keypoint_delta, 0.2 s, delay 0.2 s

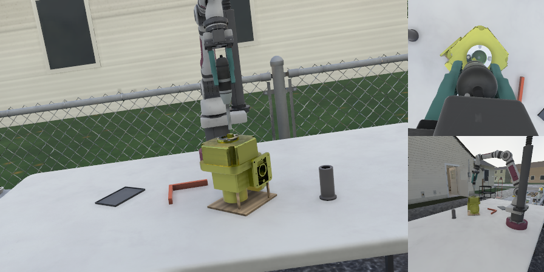R 39 133 1207, 2 95 -31, -100 0 -5, 35. Camera 1258, -3 23 97, 99 14 0

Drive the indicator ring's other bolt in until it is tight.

R501501500490500501510500502
